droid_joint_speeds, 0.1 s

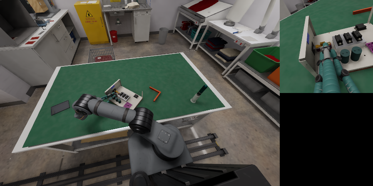R joints -44 -19 77 75 -95 98 94, 561 285 68, 65 -68 -33, -51 -72 47, 19. Torso joints 708. Base. Camera 12 153 773, 58 -13 -80, -22 -98 0

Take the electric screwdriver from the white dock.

[0.09, -0.13, -0.47, 0.46, 0.12, -0.09, 0.02, 0.83, 0.001, 0.000, 0.000, 0.00]
